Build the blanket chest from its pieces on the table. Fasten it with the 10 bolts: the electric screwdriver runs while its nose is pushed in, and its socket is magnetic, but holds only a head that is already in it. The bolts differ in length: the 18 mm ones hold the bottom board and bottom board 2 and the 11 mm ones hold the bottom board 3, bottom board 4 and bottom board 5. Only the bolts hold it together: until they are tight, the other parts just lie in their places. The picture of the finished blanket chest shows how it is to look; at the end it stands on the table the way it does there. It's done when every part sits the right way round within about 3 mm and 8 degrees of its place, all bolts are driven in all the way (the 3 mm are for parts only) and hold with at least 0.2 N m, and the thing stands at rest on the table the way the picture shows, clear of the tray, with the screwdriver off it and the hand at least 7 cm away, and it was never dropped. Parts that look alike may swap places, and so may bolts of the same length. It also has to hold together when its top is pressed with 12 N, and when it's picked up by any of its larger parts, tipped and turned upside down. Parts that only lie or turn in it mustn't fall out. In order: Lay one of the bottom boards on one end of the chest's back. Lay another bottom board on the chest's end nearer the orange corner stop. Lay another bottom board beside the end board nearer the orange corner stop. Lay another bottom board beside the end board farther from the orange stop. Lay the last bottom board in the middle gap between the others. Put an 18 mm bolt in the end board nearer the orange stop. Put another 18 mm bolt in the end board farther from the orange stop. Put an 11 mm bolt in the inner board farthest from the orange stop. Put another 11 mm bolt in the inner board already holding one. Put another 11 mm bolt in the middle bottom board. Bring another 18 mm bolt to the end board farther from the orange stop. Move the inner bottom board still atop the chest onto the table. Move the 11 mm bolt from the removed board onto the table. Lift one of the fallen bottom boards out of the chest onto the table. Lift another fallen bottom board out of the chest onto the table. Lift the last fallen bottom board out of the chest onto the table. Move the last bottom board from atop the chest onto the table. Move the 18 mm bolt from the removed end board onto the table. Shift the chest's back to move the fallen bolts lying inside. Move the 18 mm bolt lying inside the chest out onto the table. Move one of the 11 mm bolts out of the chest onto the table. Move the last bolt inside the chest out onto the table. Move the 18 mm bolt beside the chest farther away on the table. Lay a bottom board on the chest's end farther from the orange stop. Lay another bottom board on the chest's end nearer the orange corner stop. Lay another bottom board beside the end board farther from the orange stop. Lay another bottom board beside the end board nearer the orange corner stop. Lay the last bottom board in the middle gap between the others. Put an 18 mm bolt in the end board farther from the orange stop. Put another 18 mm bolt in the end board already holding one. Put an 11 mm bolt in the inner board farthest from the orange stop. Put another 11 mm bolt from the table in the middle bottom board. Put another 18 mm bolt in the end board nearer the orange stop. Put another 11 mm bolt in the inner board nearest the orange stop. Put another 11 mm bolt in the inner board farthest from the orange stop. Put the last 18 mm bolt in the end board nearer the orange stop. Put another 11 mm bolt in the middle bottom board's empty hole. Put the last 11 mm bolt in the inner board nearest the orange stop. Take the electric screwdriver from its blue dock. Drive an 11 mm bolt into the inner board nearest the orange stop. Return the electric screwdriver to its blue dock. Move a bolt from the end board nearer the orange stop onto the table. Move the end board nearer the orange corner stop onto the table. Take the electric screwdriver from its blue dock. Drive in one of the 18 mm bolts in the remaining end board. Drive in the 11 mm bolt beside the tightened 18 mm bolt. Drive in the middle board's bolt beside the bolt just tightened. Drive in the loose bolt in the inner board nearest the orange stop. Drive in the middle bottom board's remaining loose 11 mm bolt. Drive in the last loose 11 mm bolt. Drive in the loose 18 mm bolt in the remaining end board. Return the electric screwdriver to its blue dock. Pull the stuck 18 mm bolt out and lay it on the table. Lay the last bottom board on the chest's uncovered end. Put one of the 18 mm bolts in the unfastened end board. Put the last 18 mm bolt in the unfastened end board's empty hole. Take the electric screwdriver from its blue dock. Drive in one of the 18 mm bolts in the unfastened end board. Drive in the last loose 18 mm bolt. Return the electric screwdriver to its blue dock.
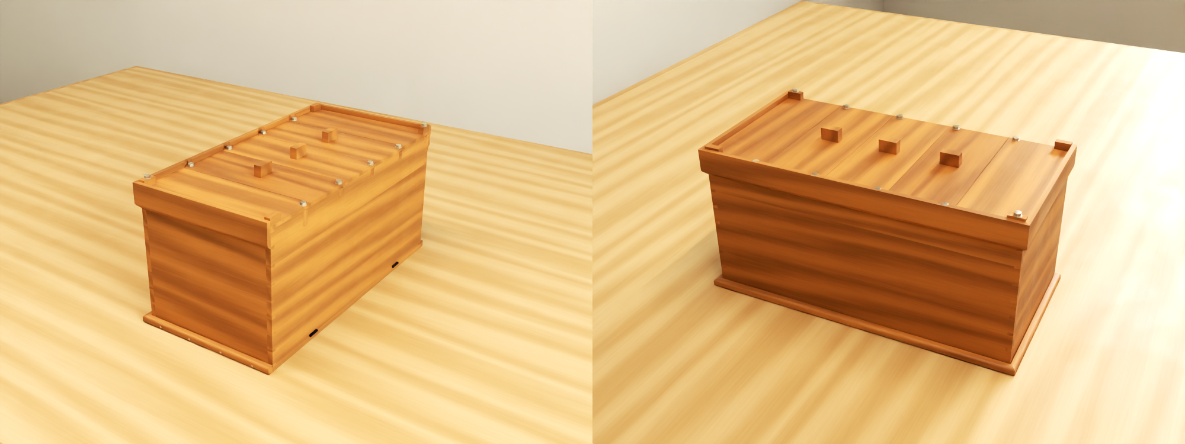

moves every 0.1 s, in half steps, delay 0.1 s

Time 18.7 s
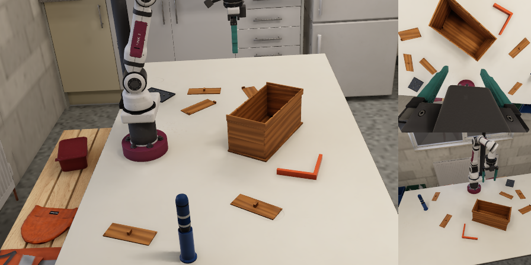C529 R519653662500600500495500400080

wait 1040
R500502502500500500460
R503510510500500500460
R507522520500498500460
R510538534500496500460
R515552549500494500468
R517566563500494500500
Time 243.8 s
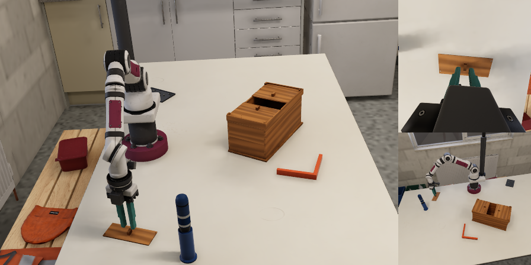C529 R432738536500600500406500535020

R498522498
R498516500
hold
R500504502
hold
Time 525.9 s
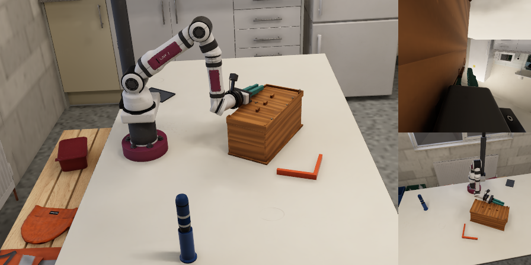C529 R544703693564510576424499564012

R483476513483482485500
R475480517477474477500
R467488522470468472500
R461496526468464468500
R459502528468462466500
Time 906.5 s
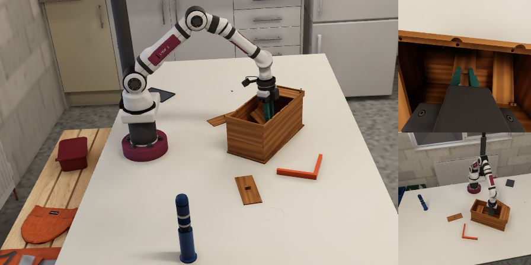C529 R549730661507600497443502418017

hold
hold
hold
hold
hold
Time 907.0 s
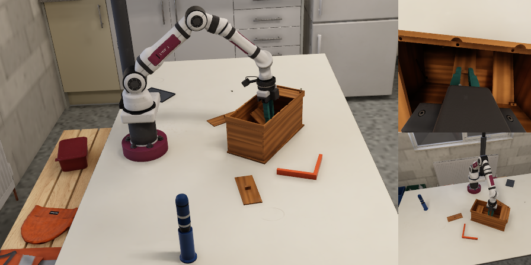C529 R549730661507600497443502418017

R500498500
R500494500
R500488500
R500482500
R498472500
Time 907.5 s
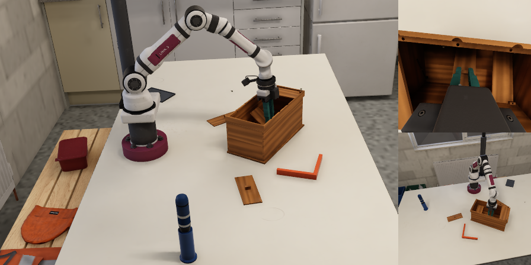C529 R549728661508600497443502418017

R496464500
R496458500
R498454500500500502500
R500448502
R502442504
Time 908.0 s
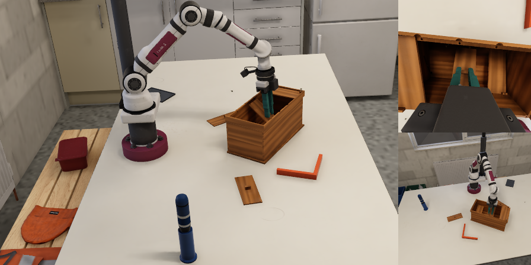C529 R548719662508600497443502418017

R500438504
R498436502
R500430500
R500424498
R498426496496494502500
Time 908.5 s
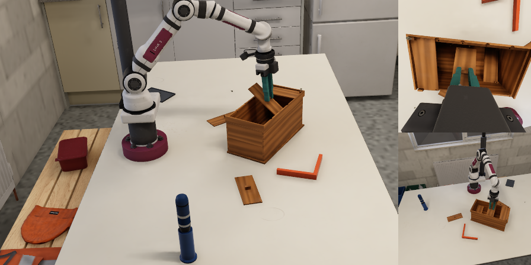C529 R548702662507600497443502418017

R494430494490486507500
R489442491485474513500
R487452485481464517500
R483462479479458521500
R479468473477454523500
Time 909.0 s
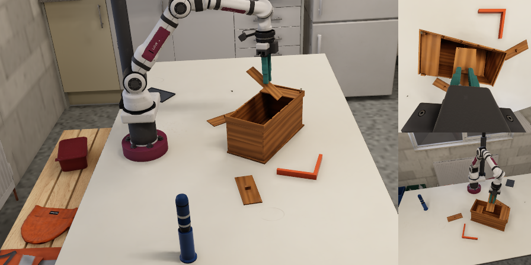C529 R546685660501599489458490410017

R476474469477452527500
R476478467480450531500
R476484465482452533500
R476488465484454535500
R474492465484454539500
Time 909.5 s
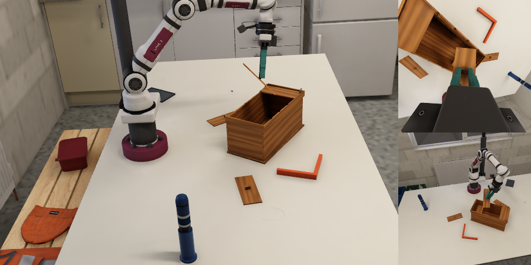C529 R540678652487594469503469405017

R472498465486454541500
R470504466488458543500
R470506468490460545500
R472512471493460546500
R475516473497462546500
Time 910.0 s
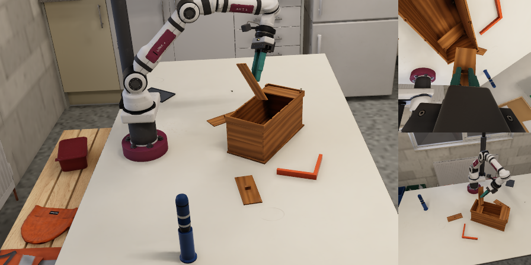C529 R533677643471583452550470419017

R479522475499466546500
R483526479498470544500
R487534485500476536500
R493540490499482526500
R496550496501490516500
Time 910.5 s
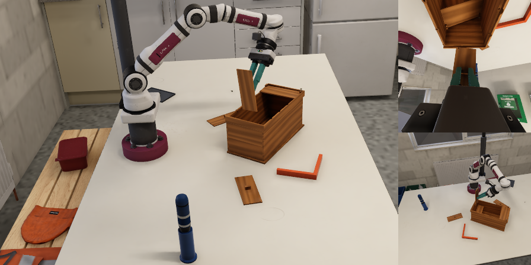C529 R528684637457567439579496439017

R496556498
R496554498
R500546500
R502534502500498500500
R504522502
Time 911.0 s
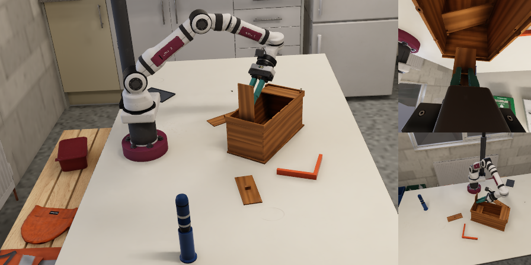C529 R528696636455564438581500441017

R502512502
hold
hold
hold
hold
hold
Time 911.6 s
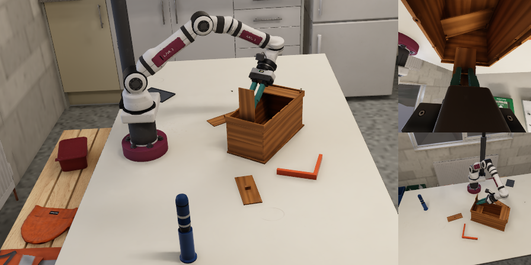C529 R528699637456564438582500442017

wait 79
R500502498
R500504496
R498508494502502500500
R496512492
R495516490
R494520492502500500500
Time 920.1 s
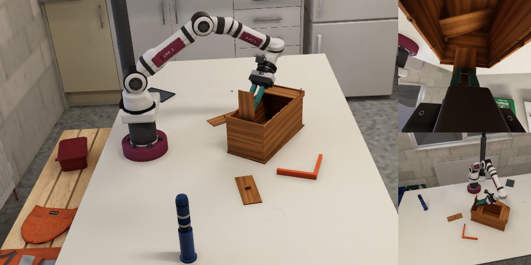C529 R528701635455565439581501442017

R496522494
R498522496
R498524498
R500526498
R500524500
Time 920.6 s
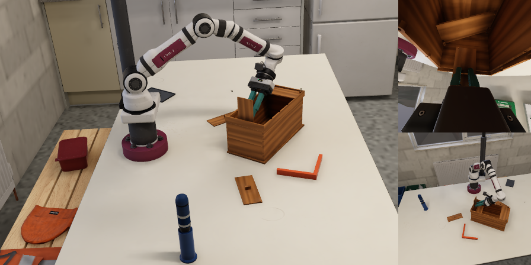C529 R527707634455565439581501441017

R502522500
R500514500
R500508500
hold
hold
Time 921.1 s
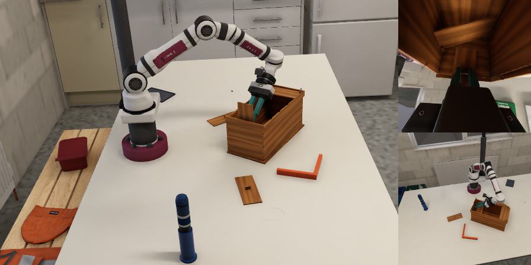C529 R527711634455565439581501441017

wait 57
R500502500
R500504500
R500508500
R502514500
R502518500
R500520502
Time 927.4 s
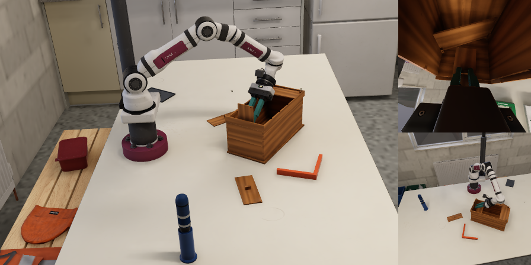C529 R527713634455565439581501441017

R500518502
R500516500
R500516500
R500518500
R500518500
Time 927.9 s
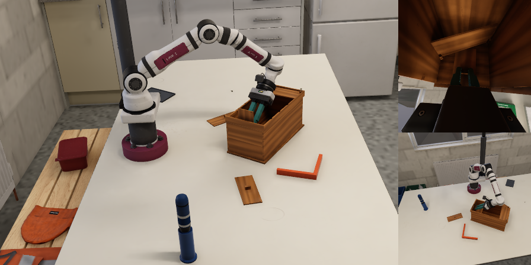C529 R527718634455565439581501441017

R500514500
R500508500
R500504500
hold
hold
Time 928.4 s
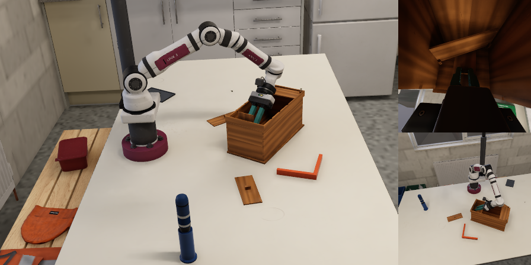C529 R527721634455565439581501441017

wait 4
R502500500
hold
R502502502
R502500506
R505500510
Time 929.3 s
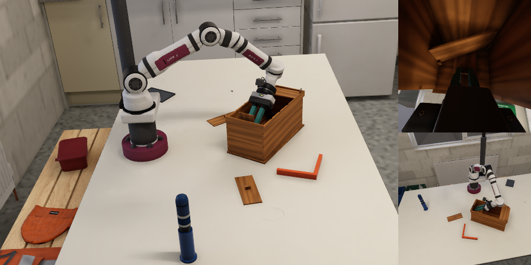C529 R527721635455565439581501441017

R505500510
R506500508
R506498508
R506498508
R504500506
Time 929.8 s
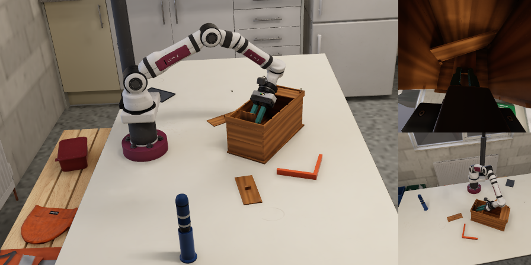C529 R529721637455565439581501441017

R502500504
hold
hold
hold
hold
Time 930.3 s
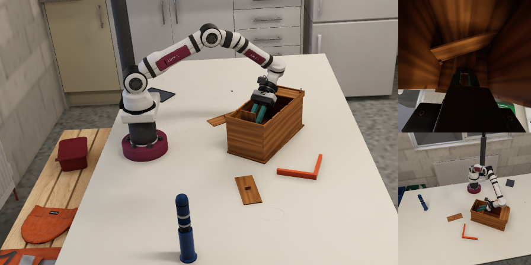C529 R529721637455565439581501441017

hold
hold
hold
hold
hold
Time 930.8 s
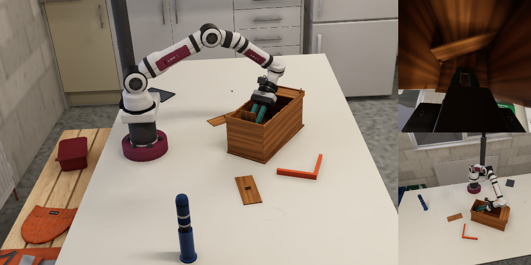C529 R529721637455565439581501441017

hold
hold
hold
hold
hold
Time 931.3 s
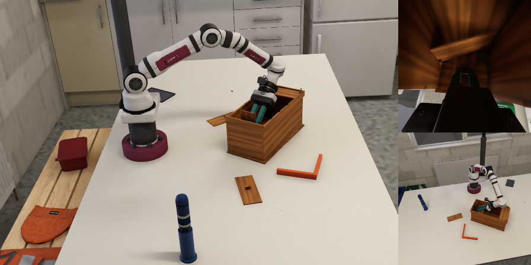C529 R529721637455565439581501441017

hold
hold
hold
hold
hold
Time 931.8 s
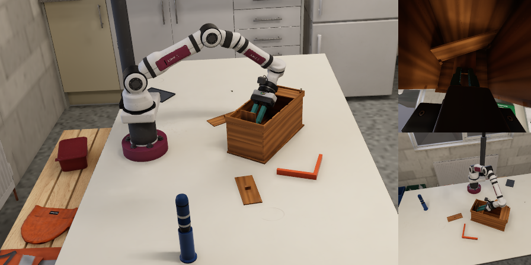C529 R529721637455565439581501441017

hold
hold
hold
hold
hold
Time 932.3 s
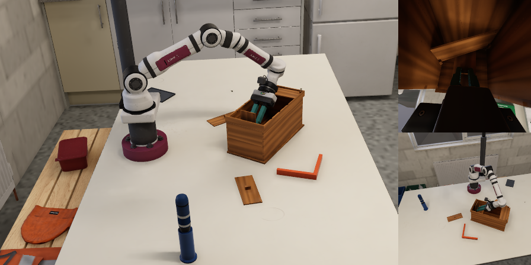C529 R529721637455565439581501441017

hold
hold
hold
hold
hold
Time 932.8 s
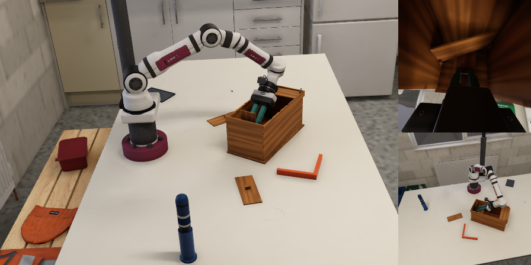C529 R529721637455565439581501441017

hold
hold
hold
hold
hold
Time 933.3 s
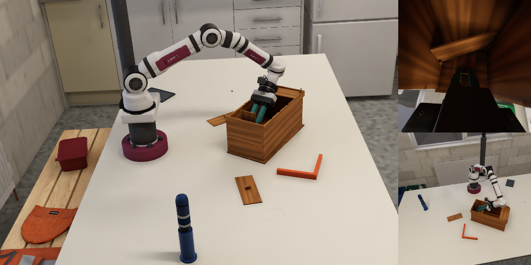C529 R529721637455565439581501441017

hold
hold
hold
hold
hold
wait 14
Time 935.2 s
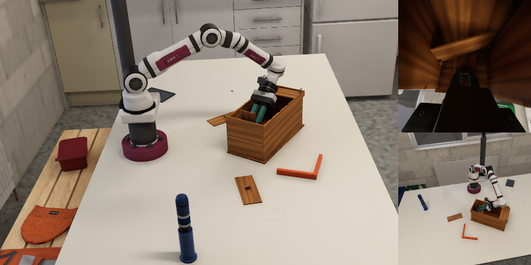C529 R529721637455565439581501441017

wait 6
R502500502
hold
R504502506
R507500510
R507500510
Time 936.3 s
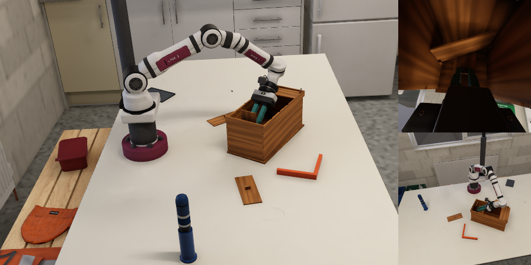C529 R530721638455565439581501441017

R509500510
R509500510
R509500510
R508502508
R506500508
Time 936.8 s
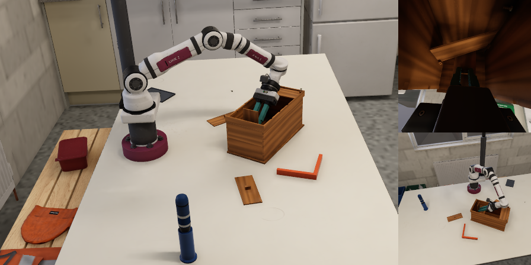C529 R532721641455565439581501441017

R502498506
R500496502
R498494498
R496494496
R496496496
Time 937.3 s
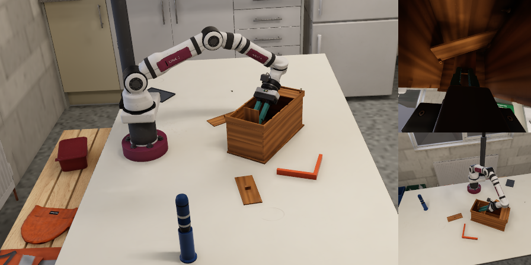C529 R532720641455566439581501442017

hold
hold
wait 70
R500496500
R500488500
R500478498
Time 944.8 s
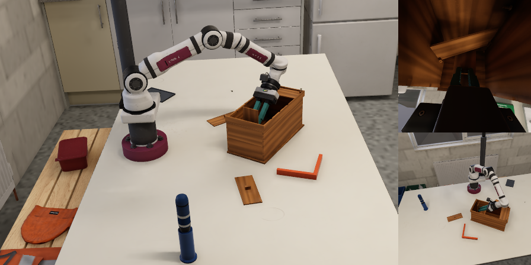C529 R532720641455566439581501441017

R500466498
R500454498
R498444498
R498432498
R498422500
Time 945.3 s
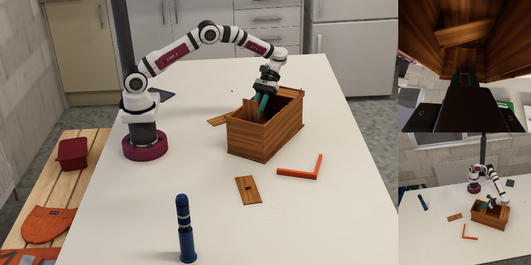C529 R532710640456566439581501442017

R500414500
R500410502500500502500
R496414508506496500500
R493426518512490495500
R488444535522482493500
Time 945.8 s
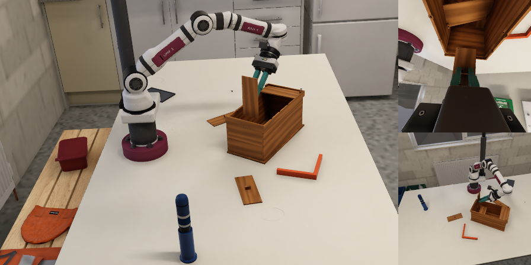C529 R531688641457568440582502443017

R481462557534474490500
R472478578541470488500
R465494592545468488500
R461508600546468492500
R460520602546470494500
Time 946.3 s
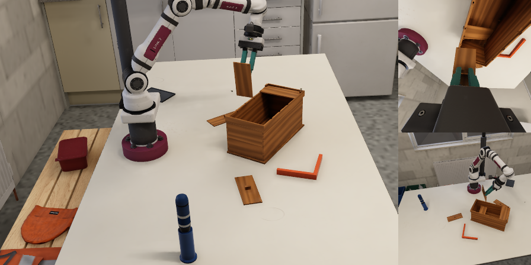C529 R526679657477586455594507465017

R458530604544470496500
R458536602542472496500
R456542605540472498500
R454546605540474500500
R454552605538474502500
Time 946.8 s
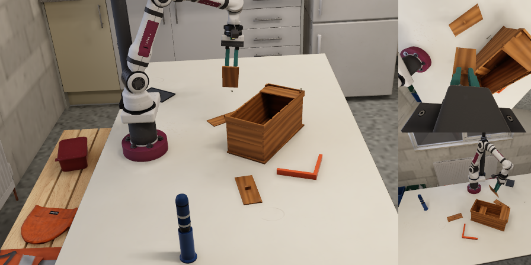C529 R514689686490599487600510498017

R454556603538474502500
R455558599536474504500
R457558594536476504500
R461560592536476506500
R463566590538474506500
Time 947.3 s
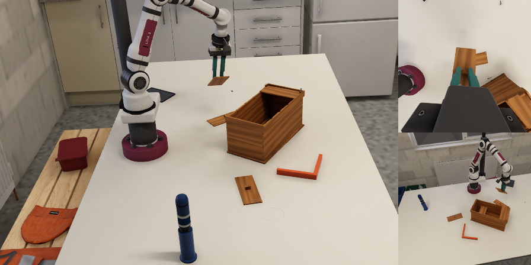C529 R503702709488599512597509521017

R465572588538474508500
R465574584536474508500
R466578576537474510500
R468582568539474512500
R473578558537476512500
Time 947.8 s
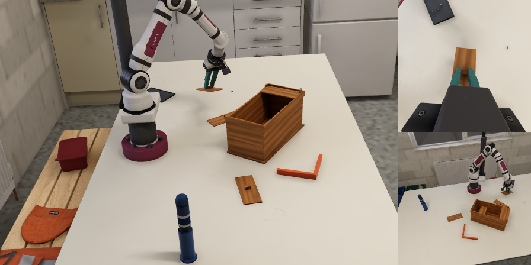C529 R494721731474589537589506546017

R476570545531480510500
R484554531522486507500
R491536517514492503500
R496518506508496502500
R498508502
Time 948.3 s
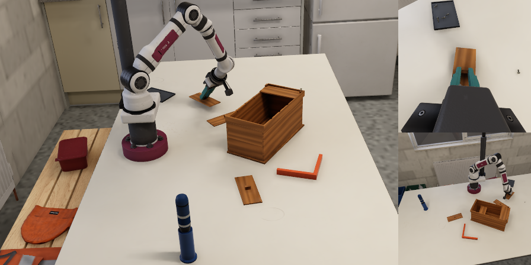C529 R488737742460577551579501561017

hold
hold
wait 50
R500502500
R500506500
R500512500
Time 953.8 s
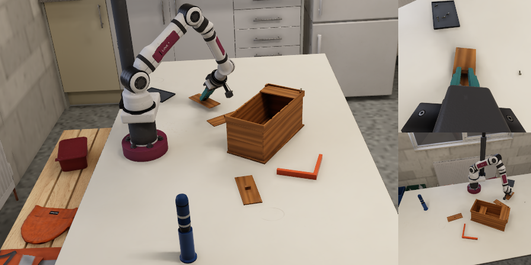C529 R488738742460576551579500561017

R500516500
R500516500
R500514500
R498512500
R498508500
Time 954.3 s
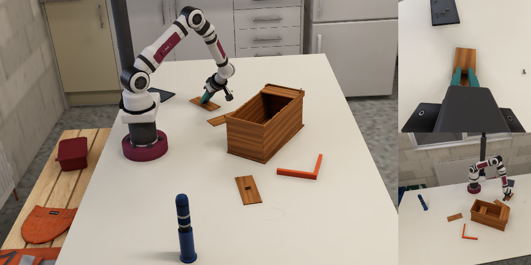C529 R488742742460576551579500561017

R500504500
R500502502502500500509
hold
R500502500500502500515
R500500500498502500513
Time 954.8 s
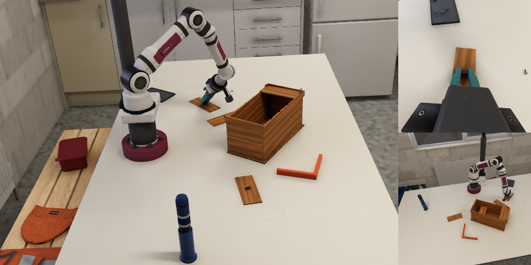C529 R488743743460575552579500561031

R500500500
R500500500500500500500
hold
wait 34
R500498500
R500492500
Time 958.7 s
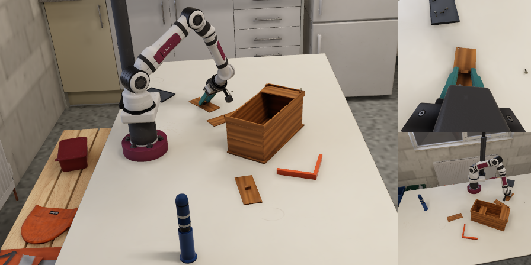C529 R488743743460575552579500561030

R502484498
R506472496498506500500
R508458492494512502540
R513446483488524505540
R519440473482534507540
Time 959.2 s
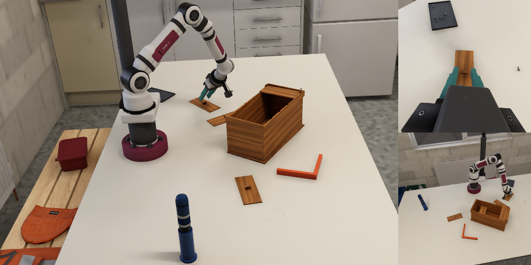C529 R489735741463577552583502556030

R524438461478544509540
R527436448478550509530
R533436440476554509500
R534436434477556511500
R536440428479556511500
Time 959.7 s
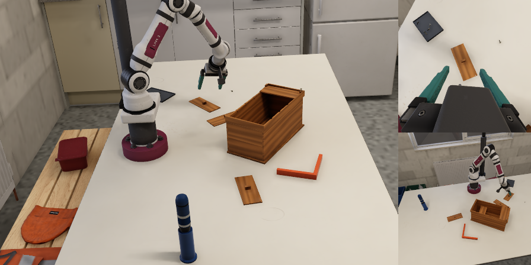C529 R496718728480584550598516514076

R540444422479556511500
R542446418479556511500
R544448418481558511500
R545452415481558511500
R547458413482558509500
